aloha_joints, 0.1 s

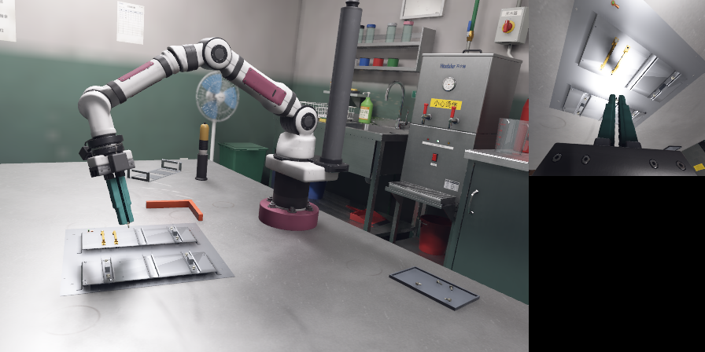R joints 3 56 67 -8 82 -138, 473 41 73, -19 27 -94, -96 -27 11, 4. Camera 711 862 376, -57 -79 -22, -82 56 10
[0.046, 0.985, 1.163, -0.132, 1.428, -2.411, 0.06]

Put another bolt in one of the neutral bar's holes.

[0.121, 0.968, 1.187, -0.170, 1.360, -2.572, 0.00]
